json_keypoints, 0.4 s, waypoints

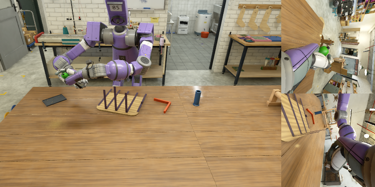R 515 -135 962, 66 35 -66, -22 94 27, 0, tips 18 39 107, 20 51 108, 7 45 63, -10 44 56. L 623 -195 1119, -21 -94 26, -70 33 63, 0, tips 35 -64 102, 20 -38 67, 6 -38 67, -10 -35 61. Base. Camera 1486 408 1547, -85 -15 -50, -18 98 2
{"right": {"points": [435.8, -176.8, 1041.3, 517.5, -144.5, 959.0, 513.2, -125.7, 964.5], "thumb": [17.9, 39.3, 106.5], "index": [19.9, 51.0, 108.2], "middle": [6.6, 44.9, 63.0], "ring": [-9.9, 43.6, 56.1]}, "left": {"points": [648.0, -82.0, 1086.9, 616.0, -191.7, 1124.9, 630.0, -198.3, 1112.3], "thumb": [34.9, -64.4, 102.5], "index": [19.8, -38.4, 66.9], "middle": [5.9, -37.5, 66.6], "ring": [-9.6, -35.0, 60.5]}, "base": [0.0, 0.0, 0.000]}

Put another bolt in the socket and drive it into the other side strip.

{"right": {"points": [437.7, -175.7, 1040.3, 519.5, -143.4, 958.0, 515.1, -124.6, 963.5], "thumb": [18.9, 50.3, 100.2], "index": [21.1, 40.3, 100.9], "middle": [6.6, 45.1, 63.2], "ring": [-9.9, 43.3, 56.6]}, "left": {"points": [647.1, -82.6, 1088.0, 615.6, -192.4, 1125.9, 629.5, -199.0, 1113.2], "thumb": [34.3, -65.7, 101.7], "index": [21.8, -46.3, 56.9], "middle": [6.2, -44.7, 59.8], "ring": [-10.6, -44.0, 52.5]}, "base": [-0.1, 0.2, 0.000]}
